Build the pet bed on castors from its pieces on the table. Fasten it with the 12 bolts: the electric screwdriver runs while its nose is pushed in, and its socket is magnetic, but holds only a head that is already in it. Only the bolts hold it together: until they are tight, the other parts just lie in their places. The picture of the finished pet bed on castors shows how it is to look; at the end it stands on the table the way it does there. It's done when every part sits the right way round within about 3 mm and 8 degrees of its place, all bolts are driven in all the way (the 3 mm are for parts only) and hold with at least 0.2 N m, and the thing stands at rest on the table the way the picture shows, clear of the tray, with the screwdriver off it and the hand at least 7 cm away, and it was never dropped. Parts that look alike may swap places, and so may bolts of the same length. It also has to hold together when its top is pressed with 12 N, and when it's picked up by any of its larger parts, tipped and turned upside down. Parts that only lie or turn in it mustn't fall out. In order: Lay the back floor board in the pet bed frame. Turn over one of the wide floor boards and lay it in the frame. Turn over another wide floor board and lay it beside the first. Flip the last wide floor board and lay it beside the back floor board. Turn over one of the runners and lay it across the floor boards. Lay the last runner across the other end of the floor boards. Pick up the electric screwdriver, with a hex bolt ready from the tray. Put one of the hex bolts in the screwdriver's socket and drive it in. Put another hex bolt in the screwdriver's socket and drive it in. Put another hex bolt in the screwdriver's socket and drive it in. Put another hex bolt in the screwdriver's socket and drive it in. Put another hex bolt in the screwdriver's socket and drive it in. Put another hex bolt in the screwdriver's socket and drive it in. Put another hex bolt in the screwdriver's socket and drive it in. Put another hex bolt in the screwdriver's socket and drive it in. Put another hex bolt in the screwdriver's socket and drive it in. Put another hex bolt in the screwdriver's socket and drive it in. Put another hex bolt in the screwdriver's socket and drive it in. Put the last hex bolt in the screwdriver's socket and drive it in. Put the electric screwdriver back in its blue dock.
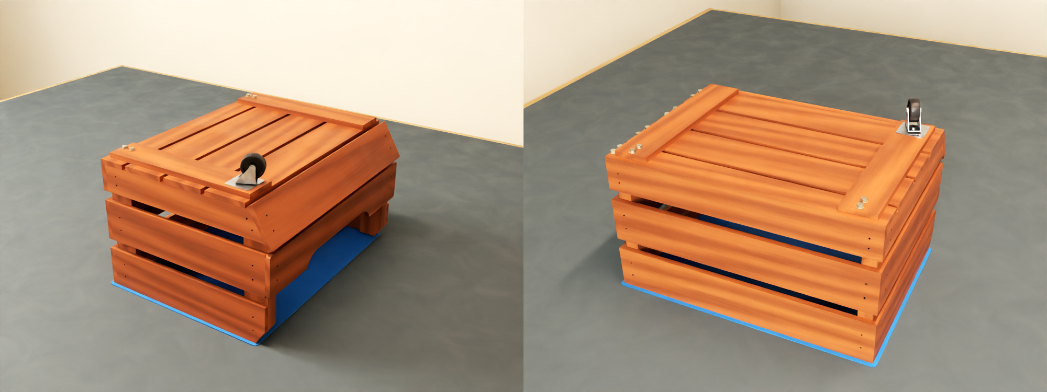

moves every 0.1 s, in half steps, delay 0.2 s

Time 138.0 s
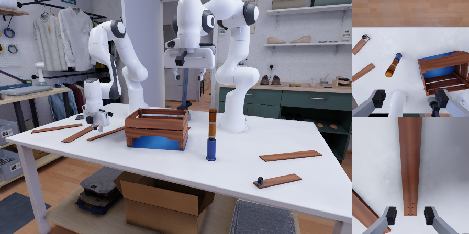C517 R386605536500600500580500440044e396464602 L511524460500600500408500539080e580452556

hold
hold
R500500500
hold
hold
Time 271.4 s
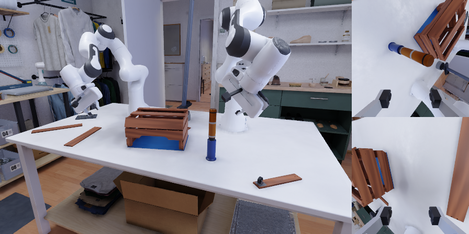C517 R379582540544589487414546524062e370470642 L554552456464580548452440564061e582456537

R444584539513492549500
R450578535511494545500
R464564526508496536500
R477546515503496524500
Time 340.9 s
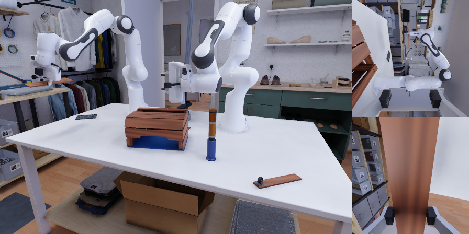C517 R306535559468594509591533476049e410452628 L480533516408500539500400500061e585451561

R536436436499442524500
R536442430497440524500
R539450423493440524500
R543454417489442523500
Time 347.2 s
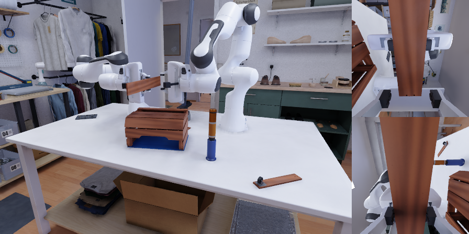C517 R467533502592500461500600501049e348527605 L478533516408500539500400500061e584451561

L482498507
L488500505
L492500504
L492500502
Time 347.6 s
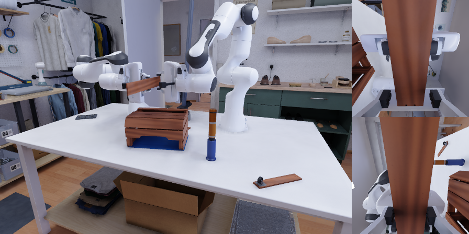C517 R467533502592500461500600501049e348527605 L474533518408500540500400500061e582451560

L496500502
hold
hold
L500498500500500500460
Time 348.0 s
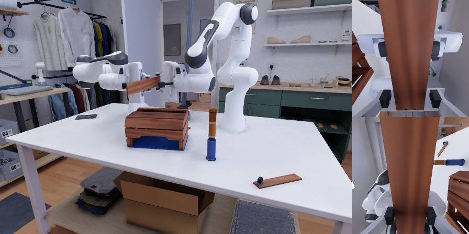C517 R467533502592500461500600501049e348527605 L473533518408500540500400500061e582451560

L500500500500500500460
L500500500500500500460
L500500498500500500460
L500500498500500500490
L500500500500498500490
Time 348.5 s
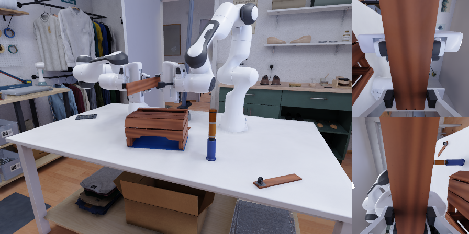C517 R467533502592500461501600501049e348527605 L473533518408500540500400500049e582451560

L500500500500498500490
R500500500498500502500
hold
hold
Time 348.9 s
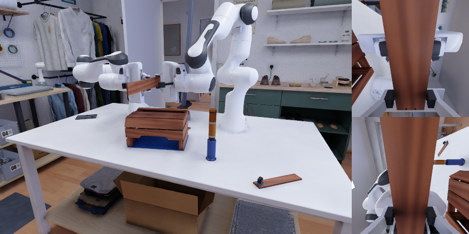C517 R467533502592500461501600501049e348527605 L473533518408500539500400500048e582451560

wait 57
R500500500500500500519
hold
hold
hold
hold
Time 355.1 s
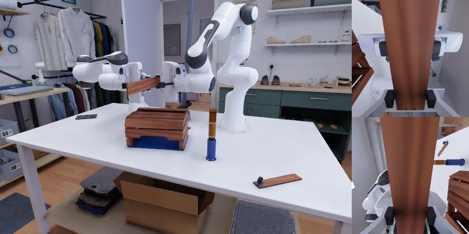C517 R467533502592500461500600501061e348527605 L473533518408500539500400500048e582451560

R492500502
R481500509
R465500518500498502500 L498496498498504498500
R458500529502496504482 L496490492498508492500
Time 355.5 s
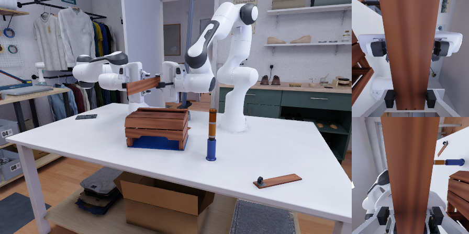C517 R466533502592500461500600500068e348526607 L473533518408500539500400500048e582451560

R465500552505490516500 L489494483493516482500
R485502583510478531500 L482508473484526473500
R502504598513468543500 L480524467478534467500
R508506602511464547500 L484532467476538465500
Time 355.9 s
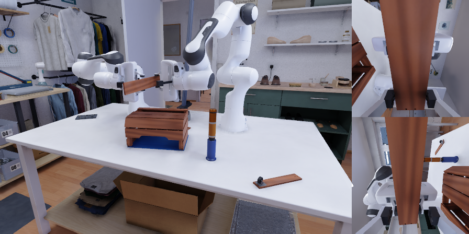C517 R458533511594508466492600503050e346512621 L471532516412510547491400504048e580451558

R506508602509464550500 L492536472474538466500
R500508596507462552500 L499536480470538466500
R491508589503462554500 L507538488466540468500
R479508581501462554500 L516540495464540472500
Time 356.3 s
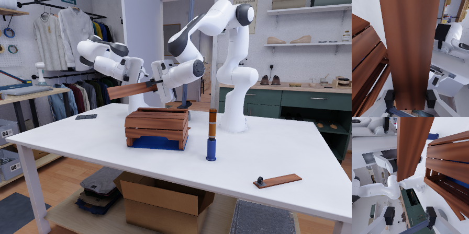C517 R459534533590543490457590504050e357485637 L469539509434540564470408527048e571454549

R468510572497462552500 L526540502462540474500
R456510561493462551500 L533538510461540476500
R443508550491462551500 L539538518459540478500
R432506540487462551500 L548540525459540480500
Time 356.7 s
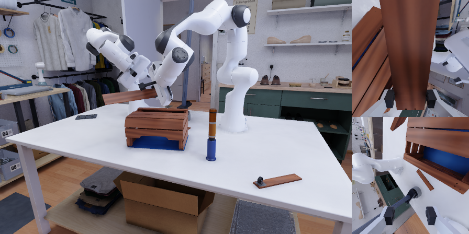C517 R454536549566574510427567488050e367474649 L473548508465568564466427559048e568455548

R422508533483462551500 L554540533457540485500
R413510525481462549500 L558540539455540489500
R409512518479464545500 L563540540453540491500
R407512512477466543500 L565542542453540493500
